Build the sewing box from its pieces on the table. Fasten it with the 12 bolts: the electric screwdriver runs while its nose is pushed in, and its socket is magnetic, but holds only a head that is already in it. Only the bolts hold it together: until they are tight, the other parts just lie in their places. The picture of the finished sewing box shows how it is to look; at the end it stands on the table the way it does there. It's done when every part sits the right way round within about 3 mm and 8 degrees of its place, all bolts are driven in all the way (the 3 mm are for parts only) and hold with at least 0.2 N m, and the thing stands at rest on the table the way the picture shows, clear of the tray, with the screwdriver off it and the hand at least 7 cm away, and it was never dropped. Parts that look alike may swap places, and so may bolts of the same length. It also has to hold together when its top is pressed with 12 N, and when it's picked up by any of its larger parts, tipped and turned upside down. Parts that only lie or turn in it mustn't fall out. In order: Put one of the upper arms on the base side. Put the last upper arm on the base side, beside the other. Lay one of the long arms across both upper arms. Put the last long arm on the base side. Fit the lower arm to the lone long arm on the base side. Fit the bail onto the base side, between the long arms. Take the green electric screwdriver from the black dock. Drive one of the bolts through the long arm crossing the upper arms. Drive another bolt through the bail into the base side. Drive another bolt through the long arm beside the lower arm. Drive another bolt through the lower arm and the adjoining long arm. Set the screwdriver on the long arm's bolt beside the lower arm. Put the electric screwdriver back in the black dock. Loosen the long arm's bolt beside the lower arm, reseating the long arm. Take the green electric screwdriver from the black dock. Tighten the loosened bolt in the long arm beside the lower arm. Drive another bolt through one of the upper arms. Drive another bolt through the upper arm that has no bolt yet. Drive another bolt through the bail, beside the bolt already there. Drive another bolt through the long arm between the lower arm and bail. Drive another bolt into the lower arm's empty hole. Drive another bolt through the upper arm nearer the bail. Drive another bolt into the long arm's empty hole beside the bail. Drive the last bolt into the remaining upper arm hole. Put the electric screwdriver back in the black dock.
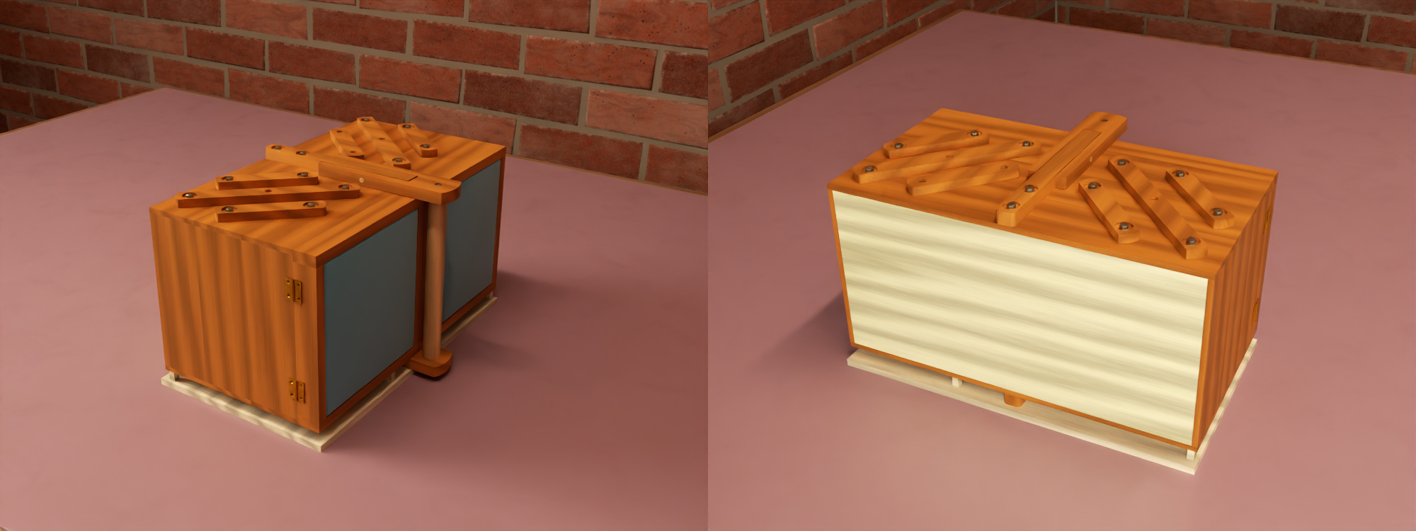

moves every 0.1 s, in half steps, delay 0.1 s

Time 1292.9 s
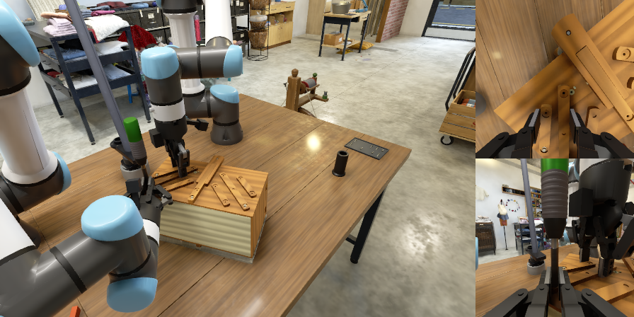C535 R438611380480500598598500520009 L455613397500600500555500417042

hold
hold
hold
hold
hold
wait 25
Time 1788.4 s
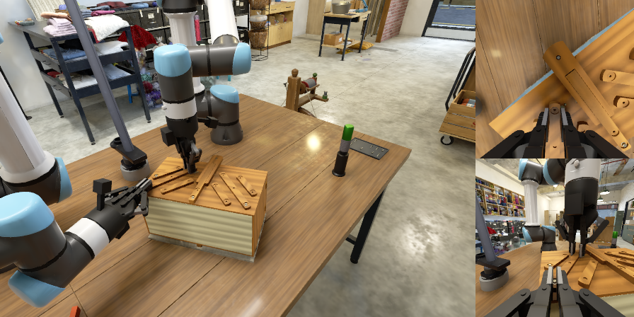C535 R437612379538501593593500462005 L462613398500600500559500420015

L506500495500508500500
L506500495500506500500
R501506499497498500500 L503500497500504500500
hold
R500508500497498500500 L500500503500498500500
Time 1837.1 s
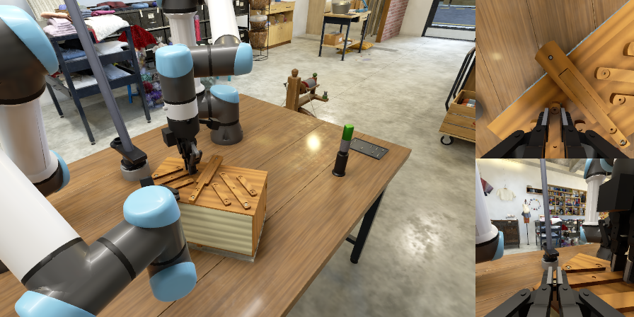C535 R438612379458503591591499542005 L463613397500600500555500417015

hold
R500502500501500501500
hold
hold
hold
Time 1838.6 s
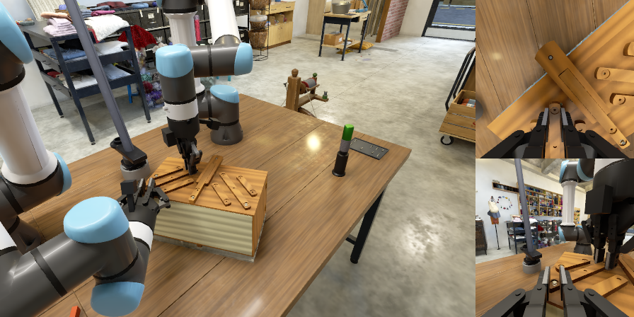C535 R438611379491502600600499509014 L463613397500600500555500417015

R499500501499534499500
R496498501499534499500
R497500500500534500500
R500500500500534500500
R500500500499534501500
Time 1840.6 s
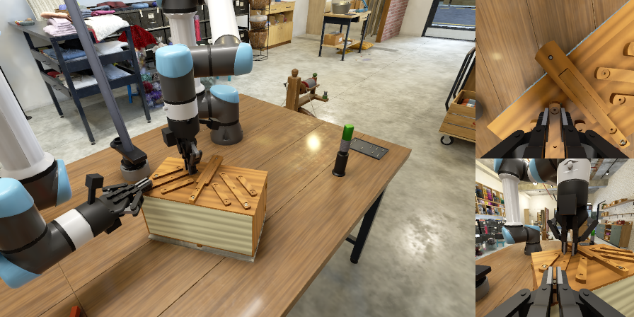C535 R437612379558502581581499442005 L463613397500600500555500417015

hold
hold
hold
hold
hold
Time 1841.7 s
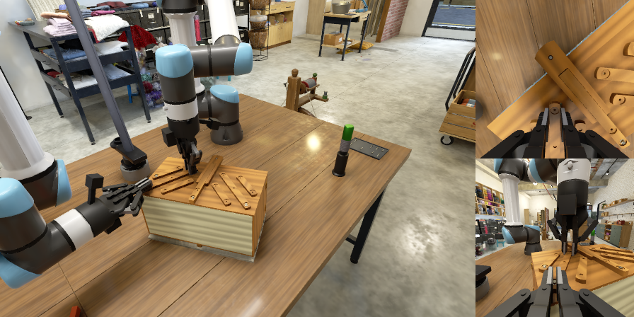C535 R437612379558502581581499442005 L463613397500600500555500417015

hold
hold
hold
hold
hold
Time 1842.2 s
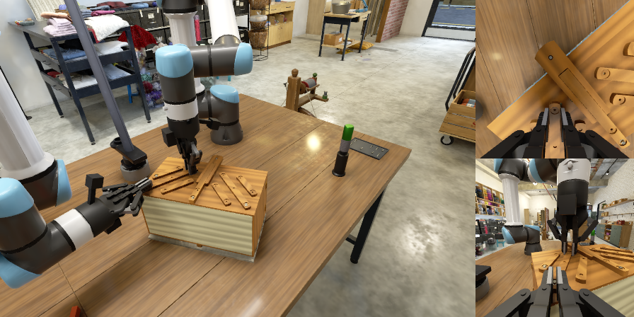C535 R437612379558502581581499442005 L463613397500600500555500417015

R500502500500496500500
R500502500500490500500
R501502499500482500500
R501504499499476501500
R501502499500472500500
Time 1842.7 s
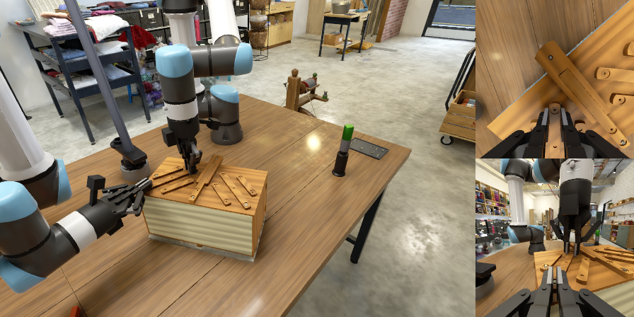C535 R437612379552502586586500448005 L463613397500600500555500417015

R501502499500472500500
R501502499499472499500
R501502499499472499500
R501502499500472500500
R501504499499472501500
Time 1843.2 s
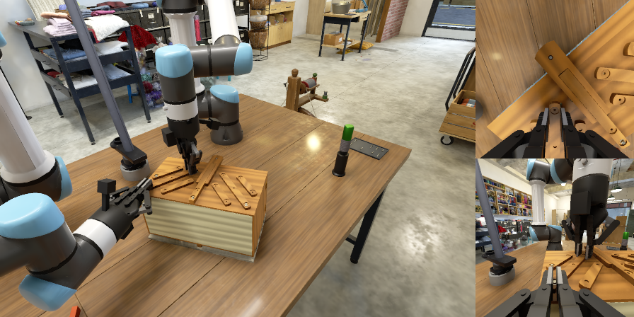C535 R438612379527502596596499473005 L463613397500600500555500417015

R503504500499472501500
R501504501499472499500
R501504501499472499500
R501504501500472500500
R501506501500472500500
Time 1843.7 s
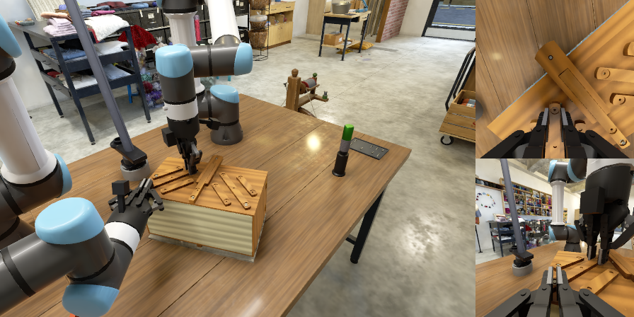C535 R438612379500502600600500500005 L463613397500600500555500417015

R501504501500472500500
R501504501499470499500
R501504501499472499500
R501504501500474500500
R501504501500474500500
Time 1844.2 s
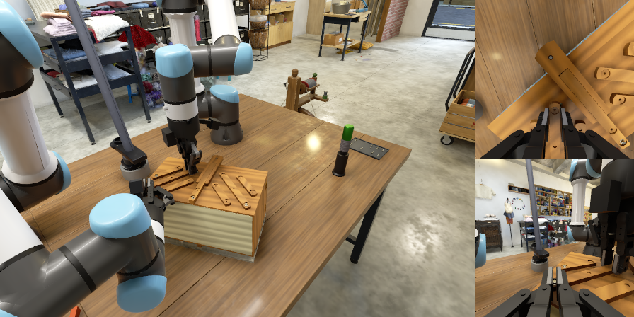C535 R438612379472502596596500528005 L463613397500600500555500417015

R501504501499480499500
R501504501500486500500
R500504500500492500500
hold
hold
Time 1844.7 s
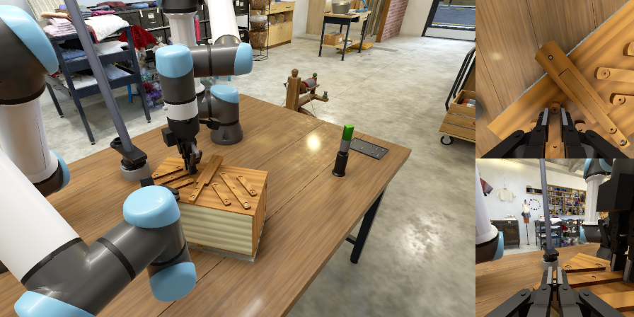C535 R438612379458503591591500542005 L463613397500600500555500417015

hold
hold
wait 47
R499502501500502500500
R499502501500504500514
R499502501500502500508
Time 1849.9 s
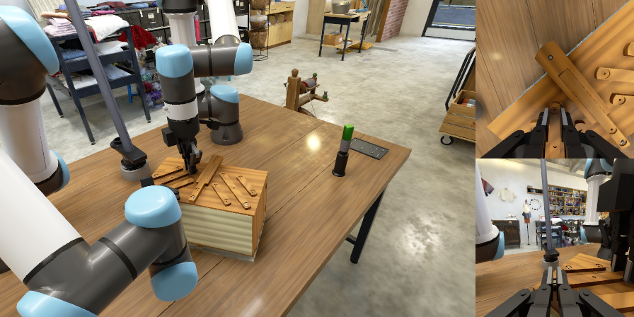C535 R438612379458503591591500542005 L463613397500600500555500417015

hold
R500502500501500501500
hold
hold
hold
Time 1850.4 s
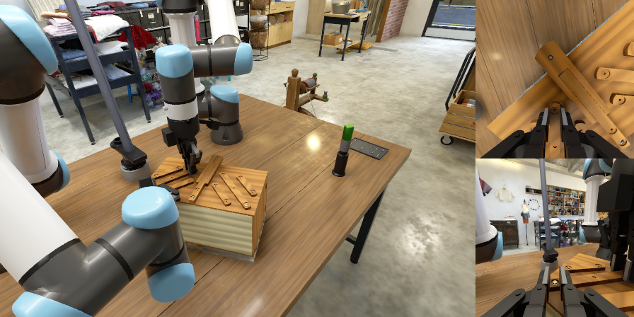C535 R438612379459503591591500541014 L463613397500600500555500417015

hold
R500502500500504500500
R500500500500510500500
R500498500500520500500
R499498499500528500500
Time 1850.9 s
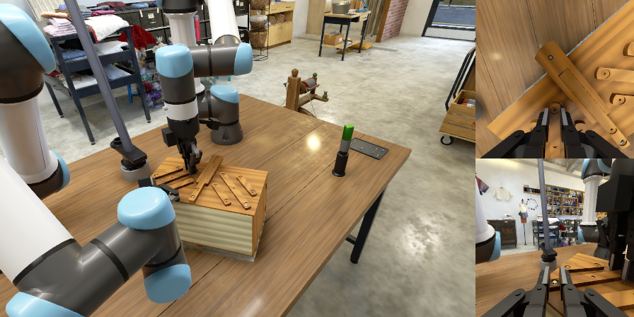C535 R438612379464503593593499536014 L463613397500600500555500417015

R499498499500532500500
R499500499500534500500
R499500499500536500500
R499500499500534500500
R497500500499534501500
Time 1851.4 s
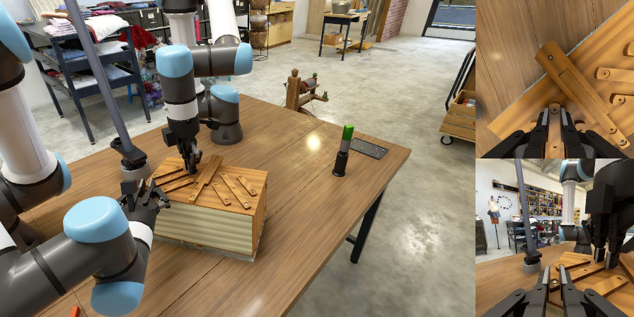C535 R438612379491502600600499509014 L463613397500600500555500417015

R499498501499534501500
R500498500499534499500
R499500499499534499500
R497502500500534500500
R497500503499532501500
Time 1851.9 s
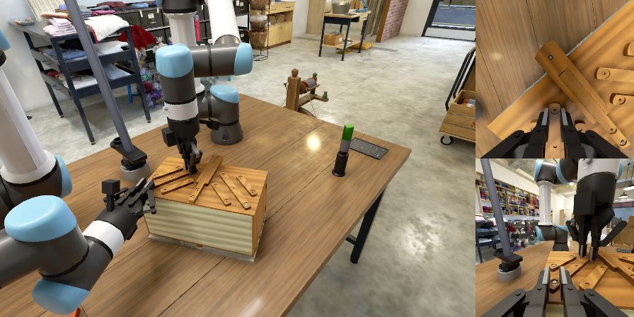C535 R438612379527502596596499473014 L463613397500600500555500417015

R499498501499532501500
R500498500500534500500
R500500500500532500500
R499502501499526501500
R499502501499516501500
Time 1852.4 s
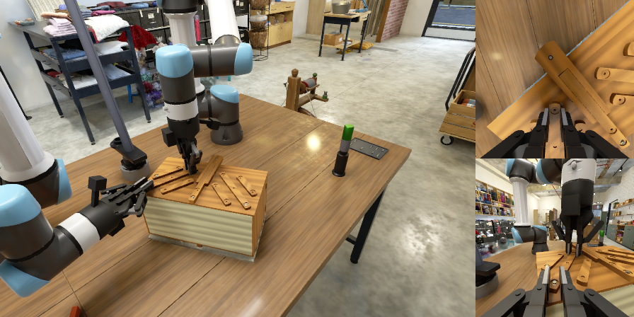C535 R437611379552502585585500448014 L463613397500600500555500417015

hold
R499500501500502500500
hold
hold
R500500500500500500486
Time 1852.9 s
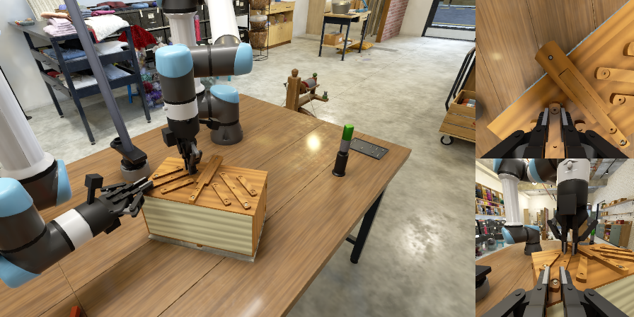C535 R437612379559502581581500441014 L463613397500600500555500417015

hold
hold
hold
hold
hold
hold
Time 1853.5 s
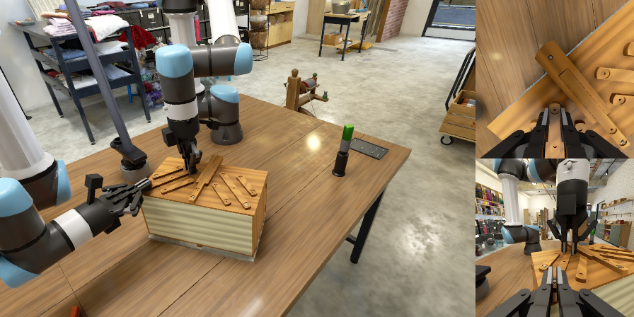C535 R437612379559502581581500441005 L463613397500600500555500417015

hold
hold
hold
hold
hold
hold
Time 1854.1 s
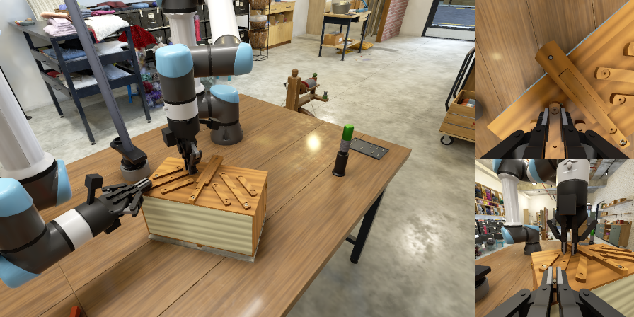C535 R437612379559502581581500441005 L463613397500600500555500417015

hold
hold
hold
hold
hold
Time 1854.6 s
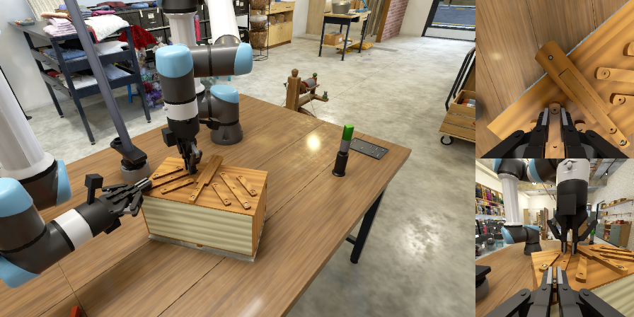C535 R437612379559502581581500441005 L463613397500600500555500417015

hold
hold
hold
hold
R500502500500498500500
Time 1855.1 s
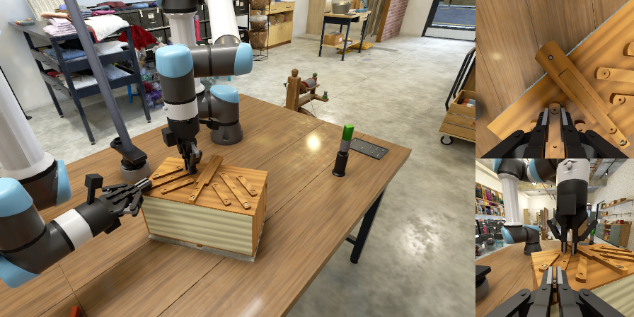C535 R437612379559502581581500441005 L463613397500600500555500417015

hold
R501504499500494500500
R501504499500486500500
R503504500500480500500
R503504500497476500500
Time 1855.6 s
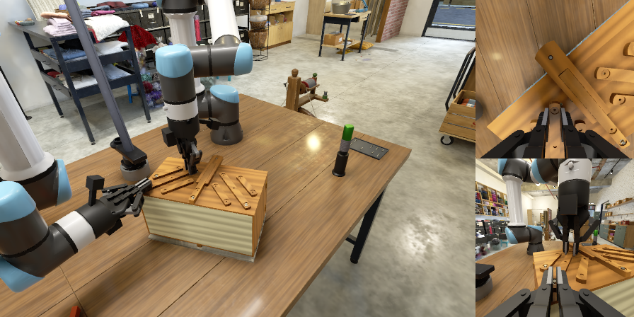C535 R437612379554502584584500446005 L463613397500600500555500417015

R503504500497472500500
R503504500500472500500
R503504500500472500500
R503504500499472499500
R503504500499472499500
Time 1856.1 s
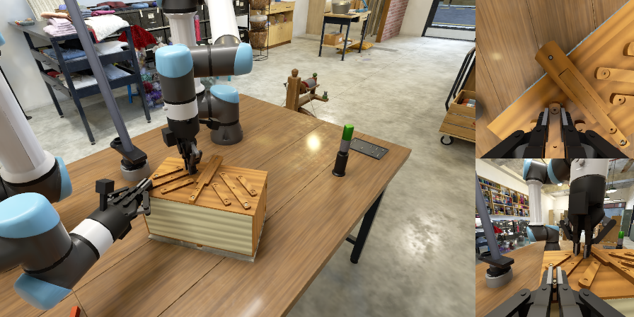C535 R438612379527502596596500473005 L463613397500600500555500417015

R501504501500472500500
R501504501500472500500
R501504501500472500500
R501504501500472500500
R501504501499472499500
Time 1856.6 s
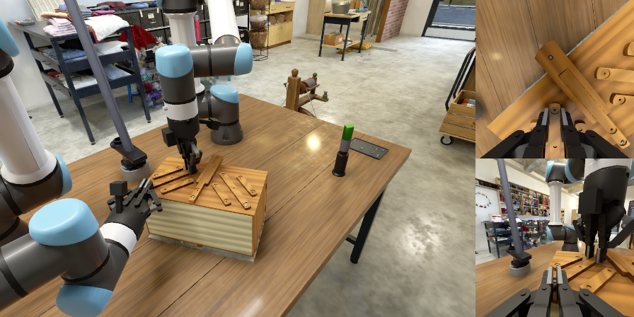C535 R438612379503502600600500497005 L463613397500600500555500417015

R501504501499472499500
R501504501500472500500
R501504501500472500500
R501504501500472500500
R501504501500474500500
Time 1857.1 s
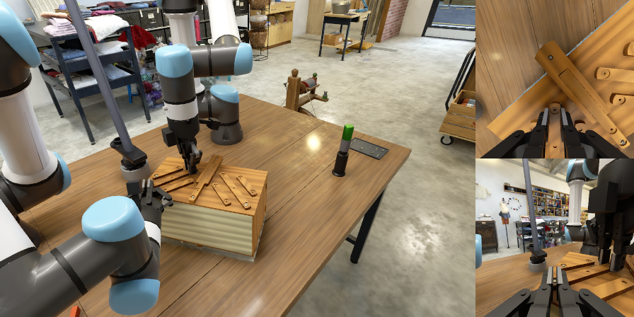C535 R438612379473502596596499527005 L463613397500600500555500417015

R501504501499476499500
R500504503499482499500
R501504501501486501500
hold
hold
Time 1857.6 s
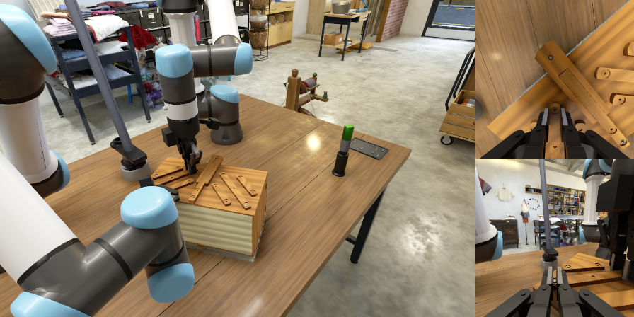C535 R438612379458503591591500542005 L463613397500600500555500417015

hold
hold
hold
hold
hold
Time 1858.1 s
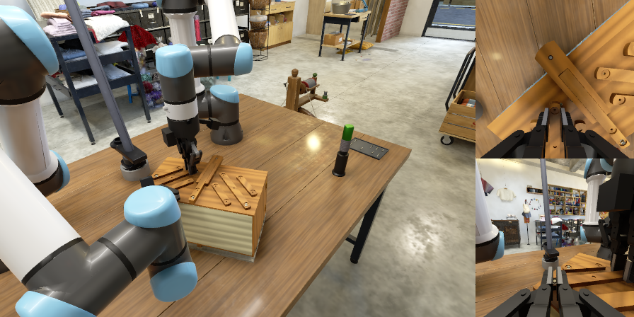C535 R438612379458503591591500542005 L463613397500600500555500417015

hold
hold
hold
hold
hold
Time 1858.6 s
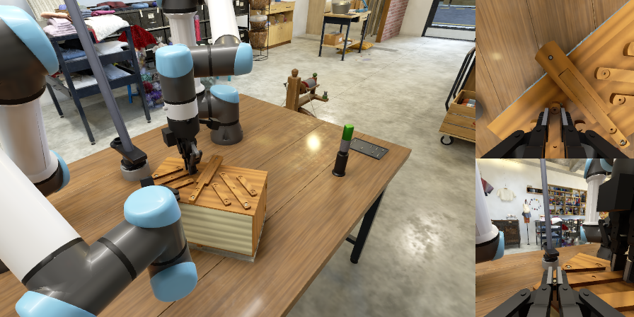C535 R438612379458503590591500542005 L463613397500600500555500417015

hold
hold
hold
hold
hold
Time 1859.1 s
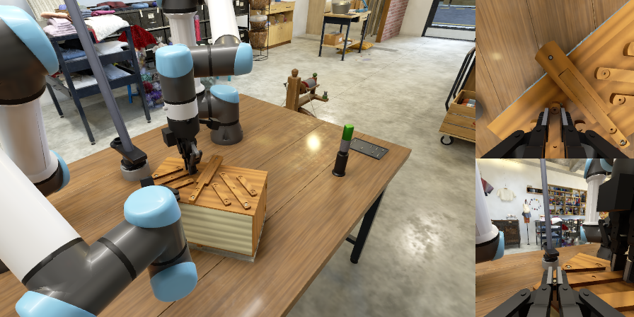C535 R438612379458503590591500542005 L463613397500600500555500417015

hold
hold
hold
hold
hold
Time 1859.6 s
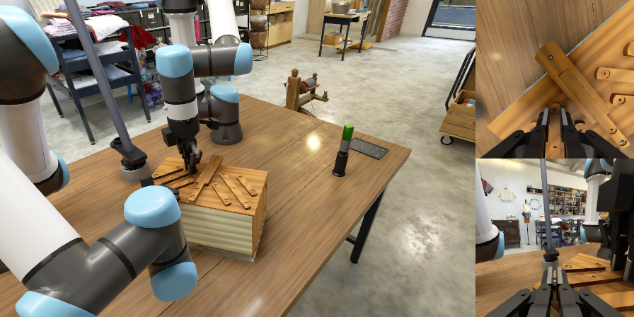C535 R438612379458503590591500542005 L463613397500600500555500417015

hold
hold
hold
hold
hold
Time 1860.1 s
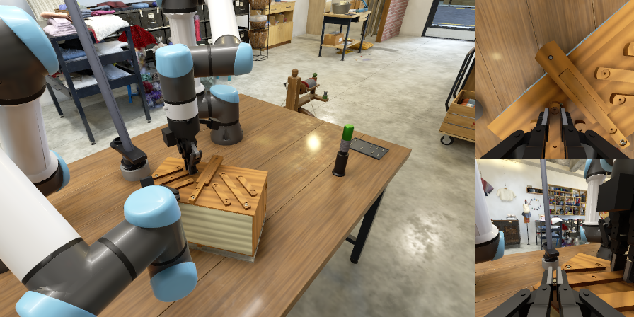C535 R438612379458503590591500542005 L463613397500600500555500417015

hold
hold
hold
hold
hold
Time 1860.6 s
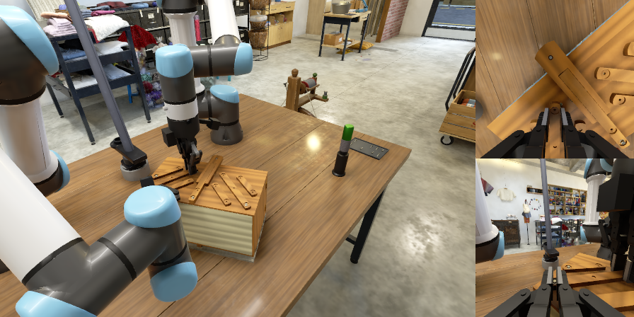C535 R438612379458503590591500542005 L463613397500600500555500417015

hold
hold
hold
hold
hold
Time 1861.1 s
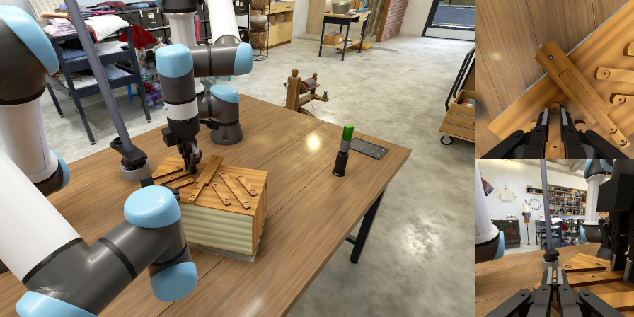C535 R438612379458503590591500542005 L463613397500600500555500417015

hold
hold
hold
hold
hold
